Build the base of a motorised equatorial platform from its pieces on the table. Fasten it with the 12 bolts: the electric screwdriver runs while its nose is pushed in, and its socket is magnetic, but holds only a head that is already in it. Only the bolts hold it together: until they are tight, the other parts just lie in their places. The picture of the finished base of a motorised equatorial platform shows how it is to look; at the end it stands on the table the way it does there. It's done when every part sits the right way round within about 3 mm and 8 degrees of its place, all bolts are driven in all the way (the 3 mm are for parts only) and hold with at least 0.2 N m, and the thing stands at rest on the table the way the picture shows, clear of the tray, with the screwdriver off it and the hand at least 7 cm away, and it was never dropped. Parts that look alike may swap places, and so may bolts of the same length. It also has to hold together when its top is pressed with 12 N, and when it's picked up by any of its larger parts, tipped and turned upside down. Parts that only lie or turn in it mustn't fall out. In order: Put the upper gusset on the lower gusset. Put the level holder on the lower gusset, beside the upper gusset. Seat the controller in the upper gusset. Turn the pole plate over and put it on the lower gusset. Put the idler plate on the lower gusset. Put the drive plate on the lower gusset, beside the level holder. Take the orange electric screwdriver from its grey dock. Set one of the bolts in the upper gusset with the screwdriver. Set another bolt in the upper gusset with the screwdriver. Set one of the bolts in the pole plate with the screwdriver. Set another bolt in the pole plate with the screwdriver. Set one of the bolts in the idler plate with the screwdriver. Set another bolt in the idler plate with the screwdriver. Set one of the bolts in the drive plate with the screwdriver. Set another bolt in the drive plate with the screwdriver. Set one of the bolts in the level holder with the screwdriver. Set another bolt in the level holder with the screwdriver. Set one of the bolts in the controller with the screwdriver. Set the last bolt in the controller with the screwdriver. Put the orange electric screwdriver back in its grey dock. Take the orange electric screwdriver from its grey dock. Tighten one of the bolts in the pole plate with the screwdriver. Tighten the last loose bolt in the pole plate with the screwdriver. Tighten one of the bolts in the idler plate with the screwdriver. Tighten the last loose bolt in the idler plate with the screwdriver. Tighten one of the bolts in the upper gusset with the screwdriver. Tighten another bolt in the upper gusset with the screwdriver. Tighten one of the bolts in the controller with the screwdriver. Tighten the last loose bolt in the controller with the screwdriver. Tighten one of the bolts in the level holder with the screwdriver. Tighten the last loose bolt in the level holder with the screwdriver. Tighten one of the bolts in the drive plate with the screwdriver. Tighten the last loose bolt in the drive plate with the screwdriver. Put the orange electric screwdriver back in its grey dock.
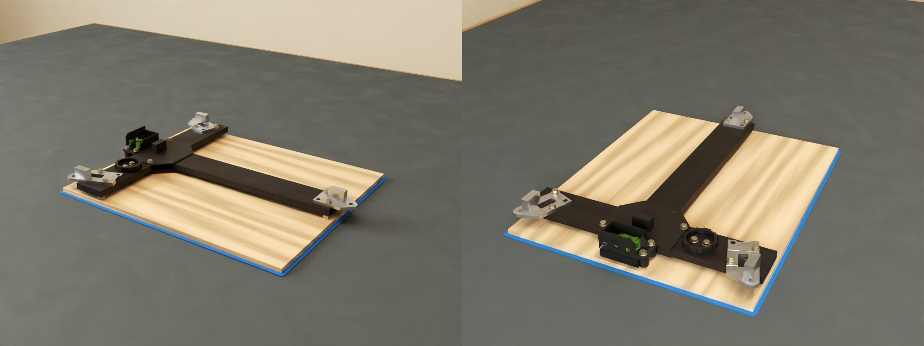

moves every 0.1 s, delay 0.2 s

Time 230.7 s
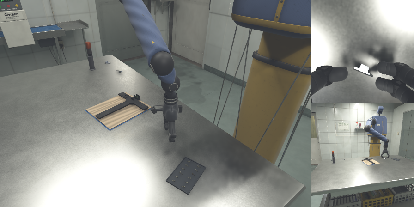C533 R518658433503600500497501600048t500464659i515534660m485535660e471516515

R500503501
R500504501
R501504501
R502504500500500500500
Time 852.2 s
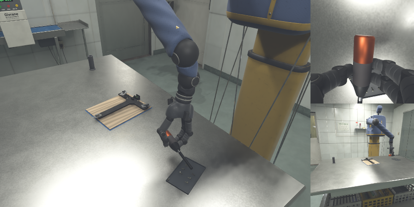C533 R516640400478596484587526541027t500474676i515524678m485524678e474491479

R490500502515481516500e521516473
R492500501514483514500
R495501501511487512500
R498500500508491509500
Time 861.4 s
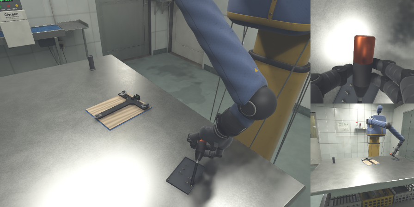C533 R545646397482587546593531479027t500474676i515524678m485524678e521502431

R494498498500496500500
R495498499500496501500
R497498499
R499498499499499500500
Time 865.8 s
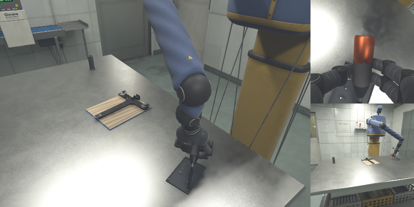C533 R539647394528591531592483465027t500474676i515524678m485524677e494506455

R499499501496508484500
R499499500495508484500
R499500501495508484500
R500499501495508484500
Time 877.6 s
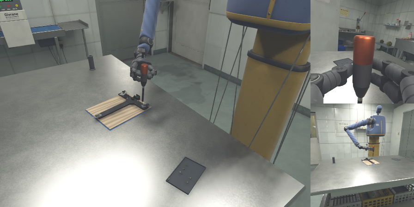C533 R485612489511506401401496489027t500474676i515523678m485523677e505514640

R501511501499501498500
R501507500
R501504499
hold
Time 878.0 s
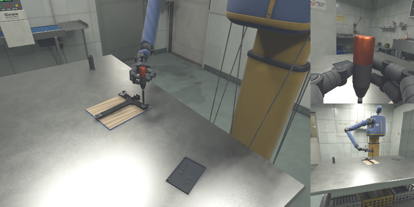C533 R484617491509503400400500491027t500474676i515523678m485524677e506519638

hold
hold
hold
hold
hold
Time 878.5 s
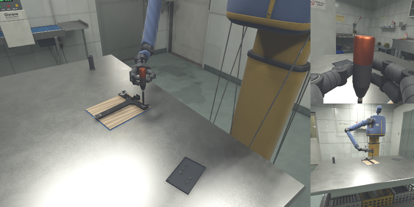C533 R484617491509503400400499491027t500474676i515523678m485524677e506520638

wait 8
R501498501
R500499503
R499500504
R499501504
R500501503
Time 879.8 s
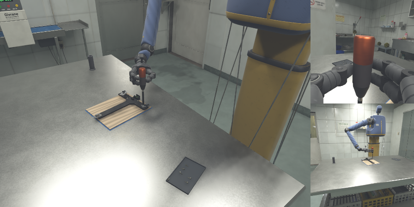C533 R483618492509503400400499491027t500474676i515523678m485524677e506520638

R501500501
R501500499
R501500499
R501500500
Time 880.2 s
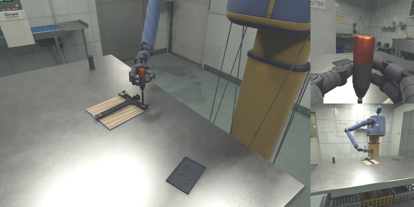C533 R483619493509503400400499491027t500474676i515523678m485524677e507520638

R501500500
R502500500
R502500500
R501501500
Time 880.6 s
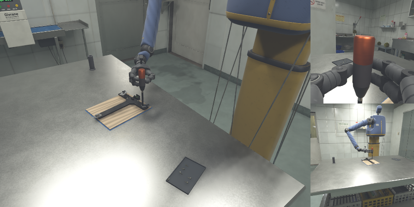C533 R483620493509503400400499491027t500474676i515523678m485524677e507521638

hold
R501500500
R501501500
hold
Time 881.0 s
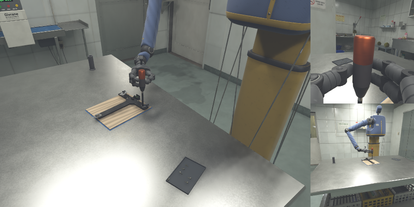C533 R483621493509503400400499491027t500474676i515523678m485524677e507522637

R501500500
R501501500
R501498500
hold
hold
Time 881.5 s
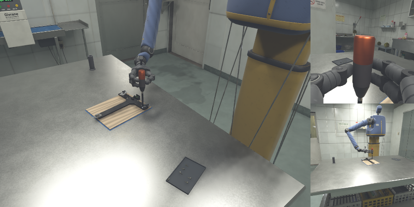C533 R483621493509503400400499491027t500474676i515523678m485524677e507522637

hold
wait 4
R502500499
R502502499
hold
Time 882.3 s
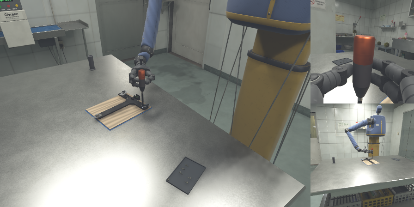C533 R483621493509503400400499491027t500474676i515523678m485523677e507522637

R501502500
hold
hold
hold
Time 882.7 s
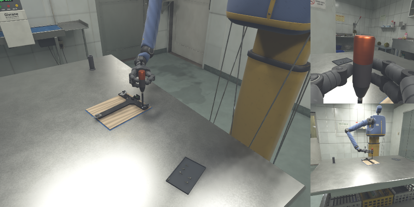C533 R483622493509503400400499491027t500474676i515523678m485523677e507523637

R502501500
R502502500
hold
hold
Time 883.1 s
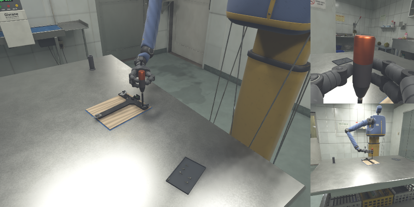C533 R483622493509503400400499491027t500474676i515523678m485524677e507523637

hold
hold
hold
hold
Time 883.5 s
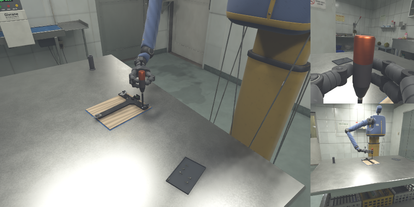C533 R483622493509503400400499491027t500474676i515523678m485524677e507523637

hold
hold
hold
Re531521516
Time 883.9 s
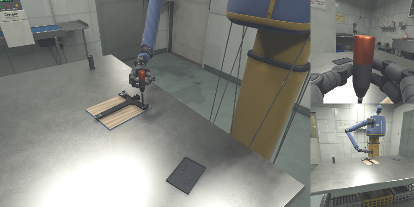C533 R483622493509503400400499491027t500474676i515523678m485524677e507523637

hold
R502498502
R502494502
R502491499
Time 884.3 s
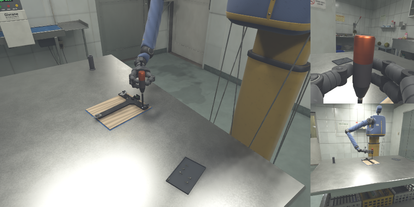C533 R483622492509503400400499491027t500474676i515523678m485524677e512526639

R503487497
R504487497
R504491497
R503494498
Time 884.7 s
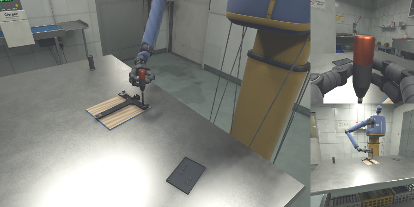C533 R483618492509503400400499491027t500474676i515523678m485524677e514525642

hold
hold
hold
hold
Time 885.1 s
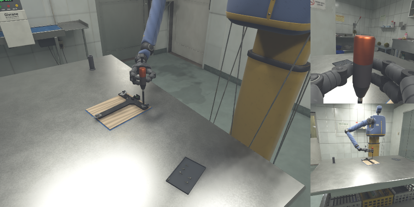C533 R484617492509503400400499491027t500474676i515523678m485524677e514524643

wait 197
Rm500484495
hold
hold
hold
hold
hold
hold
hold
hold
hold
hold
hold
hold
hold
hold
Rt500520493
hold
hold
hold
hold
hold
hold
hold
hold
hold
hold
hold
hold
hold
hold
hold
hold
hold
hold
hold
hold
hold
hold
hold
hold
hold
hold
hold
hold
hold
hold
hold
hold
hold
hold
hold
hold
hold
hold
hold
hold
hold
hold
hold
hold
hold
hold
Rm500484494
hold
hold
hold
hold
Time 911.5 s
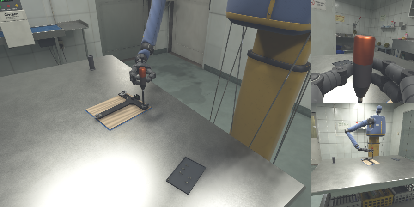C533 R484617491509503400400499491027t500474676i515523678m485524677e514524643

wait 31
R502497499
R502494499500500501500
R502492497501500503500
R503490494504499508500
R504490489506498514500
R505491485508497519500
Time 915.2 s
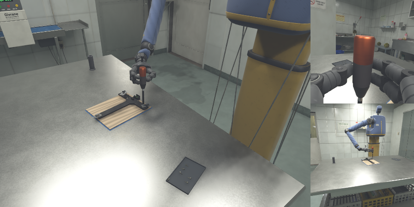C533 R484615491509505401401496491027t500474676i515523678m485524677e513521643

R506493481511496525500
R507498479513494530500
R508501478513492531500
R508503477514490532500e486493490
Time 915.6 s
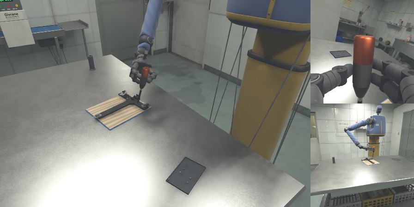C533 R486613483509522403407466483027t500474676i515523678m485523677e508515642

R508503477514488532500m500485495
R508503477514487531500
R509504477514485530500t500520492
R508503478514483529500
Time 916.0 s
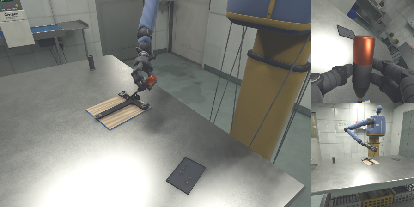C533 R488616475508542410433436464027t500474676i515523678m485523677e504514639

R507503479514481528500
R508504478515480527500e480508471
R508503478515479525500
R508503478516477524500
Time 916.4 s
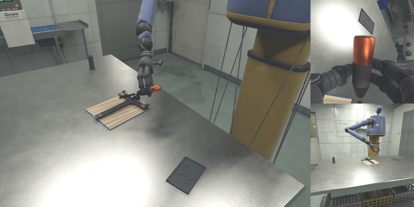C533 R492620464505565424484425435027t500474676i515523678m485523677e496519627

R508504478516476523500
R507504478516475521500
R507504477516474520500
R507504477517473518500e472506436
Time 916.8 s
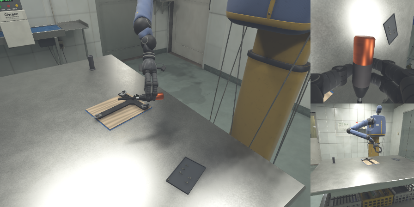C533 R494623456502580439528441424027t500474676i515523678m485523677e488523614

R506504476517472516500
R506503476517471515500
R508503476518470513500e477497420
R507503476519470511500
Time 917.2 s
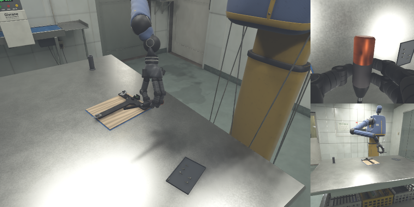C533 R496626446499593463575476438027t500474676i515523678m485523677e475527580

R506503476519470510500
R507503477519469508500
R508503477519470505500
R508504477519470503500e499483417
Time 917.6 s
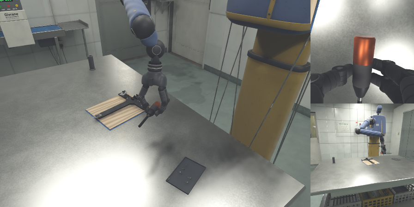C533 R498629438495598483596500471026t500474676i515523678m485523677e469525553

R508504477518471502500e499467414
R508504477518472501500e504461415
R508504478518472499500e513468418
R508505479518474497500e519474424
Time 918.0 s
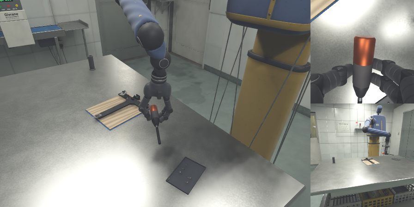C533 R500631428492599507598507519026t500474676i515523678m485523677e468517518

R508505480517475496500e524475425
R507507481515478496500e527475431
R507510484512482496500e529479440
R505511488508487497500e525487455
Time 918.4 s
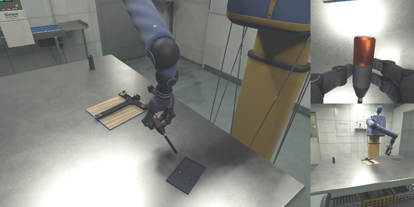C533 R502634420488595528582494557026t500474676i515523678m485523677e475504484

R503509492504493498500e518495472
R502507497502497499500e511498484
R501505500e506498490
R502502500
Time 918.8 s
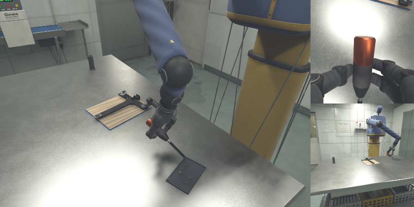C533 R504639415486591538568481571026t500474676i515523678m485523677e485498464

hold
hold
hold
R501498500
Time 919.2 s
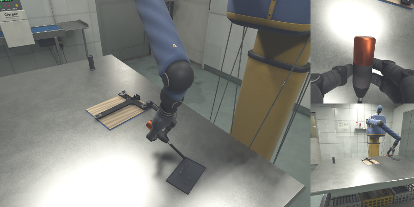C533 R504641414486591538567481571026t500474676i515523678m485523677e487497461

hold
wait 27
R501501497499499500500
R500504494
R500506494499499499500
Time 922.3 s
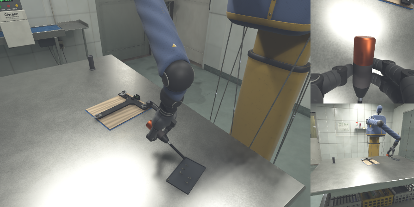C533 R504642414485591538567481572026t500474676i515523678m485523677e487497462

R500507495
R501505497
R501502498
R502500498
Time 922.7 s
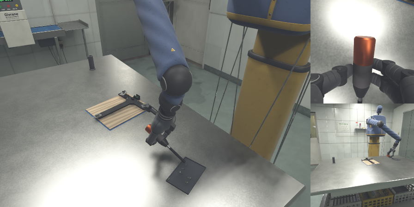C533 R503645412486592537566481573026t500474676i515523678m485523677e488499461

R503499498
R504498498
R504498497
R504498497
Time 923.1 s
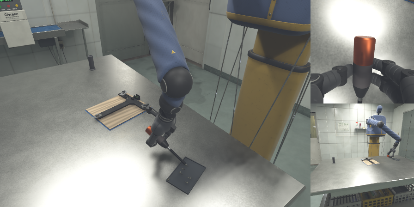C533 R504646411486592537566481573026t500474676i515523678m485523677e489500460

R504498498
R505498498
R506498497
R507498495
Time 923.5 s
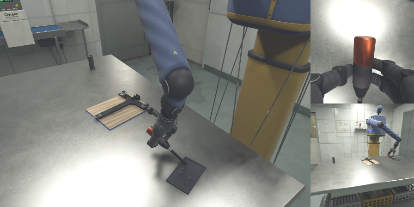C533 R505646410486592537566481573026t500474676i515523678m485523677e489500459

R508498494
R509498493
R510498493
R511498492e510498488
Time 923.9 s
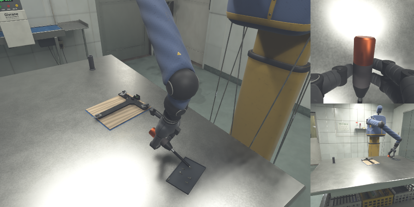C533 R508646408486592537566481573026t500474676i515523678m485523677e491501457

R511498492e511495486
R510497493e510494487
R509498494e508495489
R507498495
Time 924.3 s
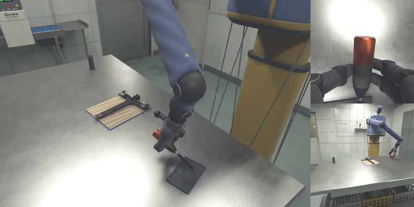C533 R511646405486592537566481573026t500474676i515523678m485523677e494500453

R506500497
R506499496
R506499496500499500500
R501498492500495500500
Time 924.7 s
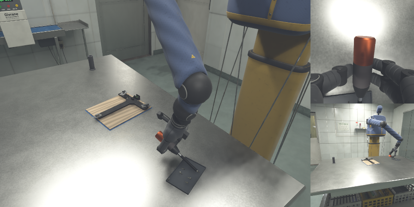C533 R514647403486592537566481573026t500474676i515523678m485523677e497499450

R495498487500490500500
R490497479500483501500
R488497473500476501500e516497484
R491497470499474500500
